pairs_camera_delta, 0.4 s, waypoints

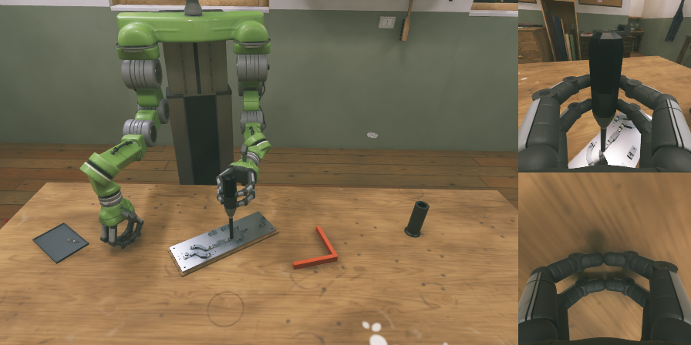R -401 210 979, 8 86 50, -53 46 -72, 0, tips 18 -8 130, 18 6 130, -18 7 130, -18 -6 129. L -79 67 888, -29 61 -74, -96 -17 23, 27, tips 18 21 146, 18 -22 146, -18 -21 145, -18 21 146. Base. Camera 717, 1 -84 -55

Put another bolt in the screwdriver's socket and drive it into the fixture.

R: position x=+0 y=+0 z=+0 grip=+12 thumb thumb_x=+0 thumb_y=-6 thumb_z=+1 index index_x=+0 index_y=+7 index_z=+1 middle middle_x=+0 middle_y=+6 middle_z=+1 ring ring_x=+0 ring_y=-7 ring_z=+1 | L: position x=+0 y=+3 z=+2 rotation rx=+0.3 ry=+0.2 rz=-0.2 grip=-15 thumb thumb_x=+0 thumb_y=-30 thumb_z=-15 index index_x=+1 index_y=+42 index_z=-24 middle middle_x=+1 middle_y=+41 middle_z=-22 ring ring_x=+1 ring_y=-43 ring_z=-26 | base forward=+0 left=+0 turn_left=+0.0
